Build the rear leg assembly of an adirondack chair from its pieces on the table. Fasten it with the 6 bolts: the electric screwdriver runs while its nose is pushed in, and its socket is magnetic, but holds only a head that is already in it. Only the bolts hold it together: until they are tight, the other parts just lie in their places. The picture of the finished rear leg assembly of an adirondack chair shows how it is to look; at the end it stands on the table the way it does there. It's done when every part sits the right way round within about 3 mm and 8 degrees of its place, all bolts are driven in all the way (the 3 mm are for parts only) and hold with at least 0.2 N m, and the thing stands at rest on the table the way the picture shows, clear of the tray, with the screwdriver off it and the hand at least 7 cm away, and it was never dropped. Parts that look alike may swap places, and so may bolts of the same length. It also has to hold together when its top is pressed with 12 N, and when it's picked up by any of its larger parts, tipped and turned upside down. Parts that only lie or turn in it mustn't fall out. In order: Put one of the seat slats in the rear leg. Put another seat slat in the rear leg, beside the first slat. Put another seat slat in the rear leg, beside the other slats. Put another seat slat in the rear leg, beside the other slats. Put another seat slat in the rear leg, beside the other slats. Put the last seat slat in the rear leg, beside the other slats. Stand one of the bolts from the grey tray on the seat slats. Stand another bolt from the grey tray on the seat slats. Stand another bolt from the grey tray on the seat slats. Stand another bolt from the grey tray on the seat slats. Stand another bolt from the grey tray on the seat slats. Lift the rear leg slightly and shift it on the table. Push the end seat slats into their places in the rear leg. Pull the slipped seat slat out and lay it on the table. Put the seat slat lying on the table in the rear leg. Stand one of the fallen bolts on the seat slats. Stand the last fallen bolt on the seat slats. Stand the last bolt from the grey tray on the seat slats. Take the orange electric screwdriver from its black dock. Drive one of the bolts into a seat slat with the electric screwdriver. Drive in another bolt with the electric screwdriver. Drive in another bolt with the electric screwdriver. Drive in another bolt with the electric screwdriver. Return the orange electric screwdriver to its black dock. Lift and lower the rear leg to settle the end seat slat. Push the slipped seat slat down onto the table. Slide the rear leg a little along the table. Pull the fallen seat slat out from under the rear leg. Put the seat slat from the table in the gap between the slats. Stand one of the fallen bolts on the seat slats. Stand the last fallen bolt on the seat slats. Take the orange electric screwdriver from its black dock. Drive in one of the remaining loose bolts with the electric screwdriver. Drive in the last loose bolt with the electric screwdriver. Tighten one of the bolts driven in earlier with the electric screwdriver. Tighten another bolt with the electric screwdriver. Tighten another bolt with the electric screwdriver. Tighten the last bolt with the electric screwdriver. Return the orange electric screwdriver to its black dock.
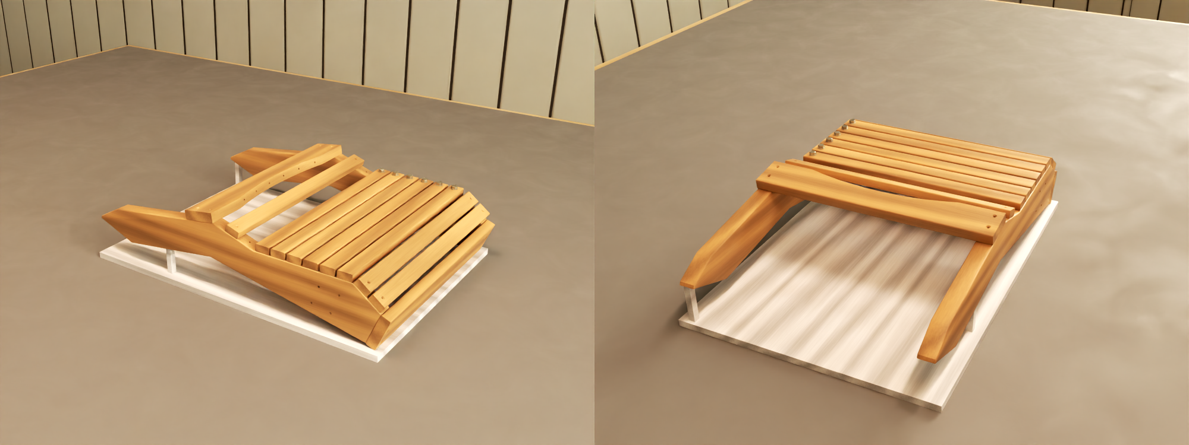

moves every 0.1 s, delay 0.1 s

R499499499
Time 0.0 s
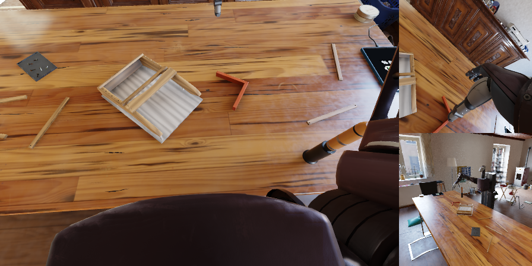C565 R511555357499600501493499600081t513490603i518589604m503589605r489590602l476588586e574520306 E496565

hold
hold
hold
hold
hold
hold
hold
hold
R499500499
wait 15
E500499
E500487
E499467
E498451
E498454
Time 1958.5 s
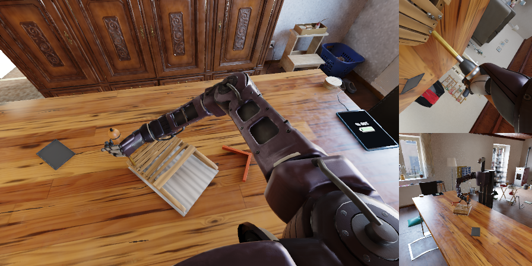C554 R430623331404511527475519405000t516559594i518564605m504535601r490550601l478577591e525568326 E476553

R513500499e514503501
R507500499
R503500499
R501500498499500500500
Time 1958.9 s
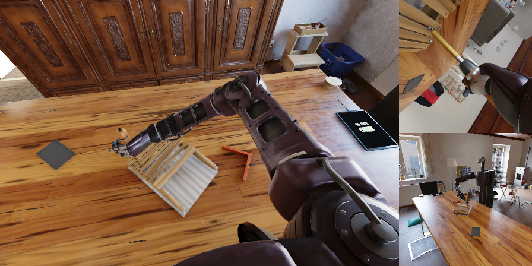C554 R435623331404511527475519405000t516559594i518564605m504535601r490550601l478577591e531569326 E476553

hold
Rt503521481
R499499499
hold
Rt503520482
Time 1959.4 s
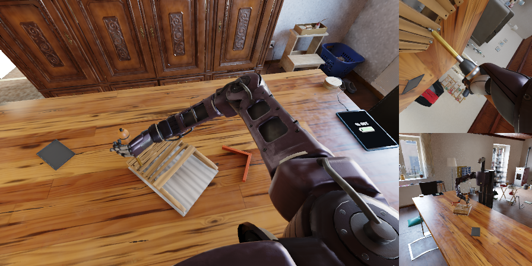C554 R436623331404511527475518405000t516560594i518564605m504535601r490550601l478577591e531569326 E476553

hold
hold
hold
hold
hold
Rt503520483
hold
hold
Rt503520482
hold
hold
hold
hold
hold
hold
hold
hold
hold
hold
hold
Rt502520483
hold
hold
hold
Rt503520482
hold
hold
Rt503520483
hold
hold
hold
hold
hold
hold
hold
hold
hold
hold
hold
hold
hold
hold
hold
hold
Rl501501499
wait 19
Rl500502499
hold
R500500499
R501500500500500500500
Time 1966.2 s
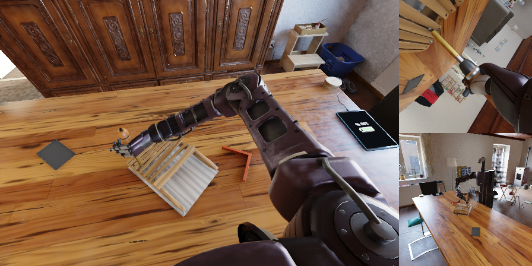C554 R436623331404511527475518405000t516559594i518564605m504535601r490550601l479576591e531569326 E476553

R501502500l500502499
R500502500
R499502498
R499501498l500502500
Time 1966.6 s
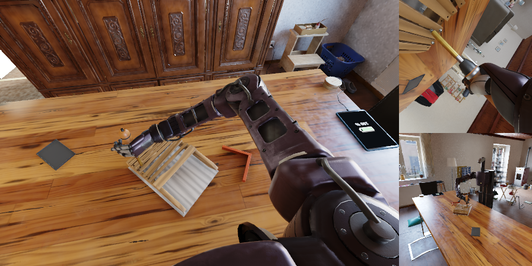C554 R436624332404510527475518405000t516559594i518564605m504535601r490550601l478576591e531570326 E476553

hold
R500501499
Rl501500500
R500501499t504522480i500490499m500493496l499495501
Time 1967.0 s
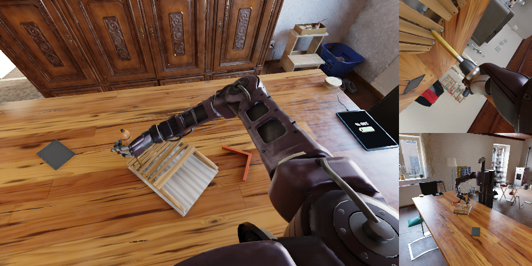C554 R436625332404510527475518405000t516559594i518564605m504535601r490550601l478577591e530570326 E476553

R500501499
Rt503521480l501497501
R500502499l500498500
Rt503521481m500495497l502499500
